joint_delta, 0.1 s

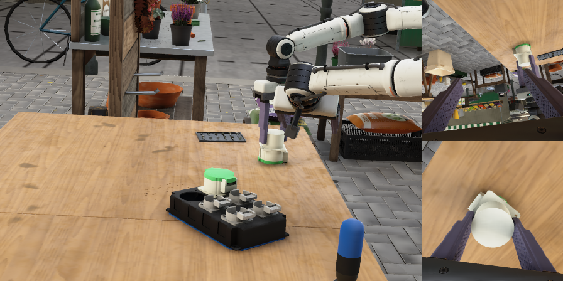R joints 81 19 -99 59 89 -75 83, 577 -155 832, -1 0 -100, 68 73 -1, 60. L joints 65 70 -79 95 140 -63 -87, 438 202 973, 0 -85 -53, 100 0 0, 100. Torso joints 397. Base. Camera 268 1755 1363, 24 -93 -27, -96 -26 6

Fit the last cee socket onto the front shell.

R513511507519505489506490 L496499499498500503495500 T504 B500500500
